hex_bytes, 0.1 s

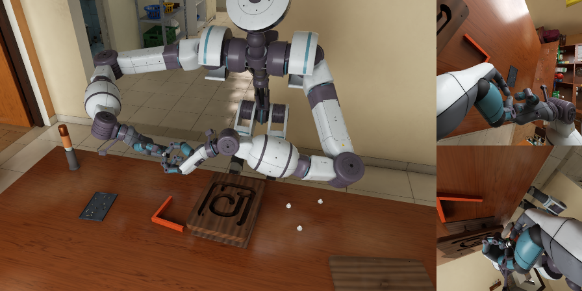R -209 764 1080, 88 0 -47, 33 71 62, 14, tips 24 33 133, 26 82 135, 9 54 92. L -215 771 1080, -88 0 47, 33 -71 62, 3, tips 25 -41 133, 27 -72 135, 9 -55 81. Base. Camera 971, -1 56 83, 100 2 0

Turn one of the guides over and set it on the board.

7FD8037D9800800800DFF8008008008008008008008008007FF8017EB800800800FED800800800800800800800800800800800800
